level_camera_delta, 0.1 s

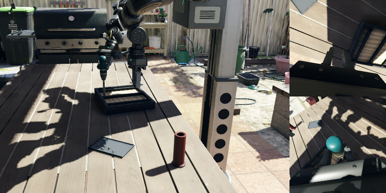R -204 343 1373, -24 64 -73, -95 0 31, 36. L -30 362 1161, 0 100 0, -35 0 94, 28. Base. Camera 543, 1 34 94, 100 -2 0

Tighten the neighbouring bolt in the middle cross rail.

R501500501500500500464 L500500500 B500500500
